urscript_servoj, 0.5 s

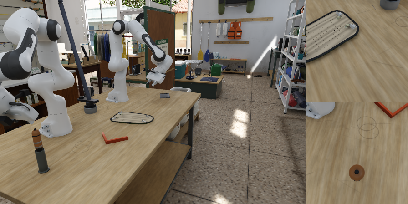R joints -30 11 -32 114 15 91 12, 323 -741 276, -10 56 -82, 98 18 0, 60. L joints -4 -4 -3 147 35 74 29, 401 300 199, -39 -61 -69, -84 54 0, 60. Camera 1134 -1221 605, -40 86 -32, 91 42 -2
servoj([-0.5235, 0.1836, -0.5571, 1.9836, 0.2585, 1.5928, 0.2176]) # right
rq_move(65) # right
servoj([-0.0706, -0.0651, -0.0488, 2.5594, 0.6122, 1.2887, 0.5044]) # left
rq_move(63) # left

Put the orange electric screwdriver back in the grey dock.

halt
